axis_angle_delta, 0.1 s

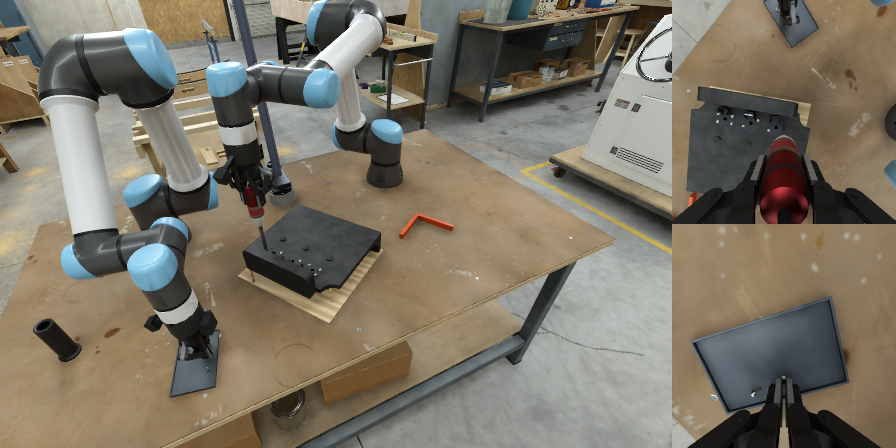R 557 -352 34, 3 4 -100, -87 49 0, 2. L 362 -145 274, 2 -2 -100, -72 -69 0, 37. Camera 1076 -218 724, -72 29 -63, 41 91 -5

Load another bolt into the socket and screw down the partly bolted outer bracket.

right position: -0.1 -0.1 1.3; rotation: 0.17 0.98 -0.07 0.1; gripper: 0.2
left position: 0.0 0.0 0.1; gripper: 2.7
